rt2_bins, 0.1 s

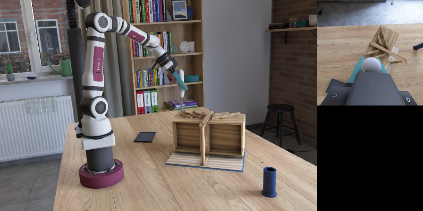R 407 146 300, 54 -10 -83, -17 -99 0, 34. Camera -18 -1036 523, 24 94 -23, 96 -26 -6

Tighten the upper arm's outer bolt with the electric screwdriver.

0 128 128 128 128 128 128 253
